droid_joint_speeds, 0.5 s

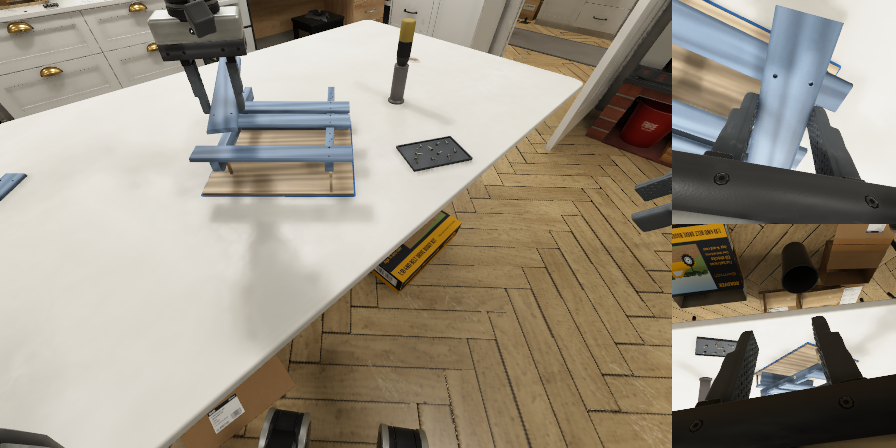R joints 114 89 -97 119 -67 78 152, 376 -302 185, 25 43 -87, -86 50 0, 47. L joints 109 36 -102 70 104 -94 51, 543 247 181, 1 0 -100, -32 95 0, 43. Torso joints 293. Base. Head 7 49. Camera 117 10 403, 65 8 -76, 12 -99 0

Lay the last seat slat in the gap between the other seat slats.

[0.00, 0.00, 0.00, 0.00, 0.00, 0.00, 0.00, 0.57, -0.06, -0.35, 0.02, -0.35, 0.02, 0.00, 0.71, 0.73, -0.001, 0.000, 0.000, 0.000, 0.00, 0.00]
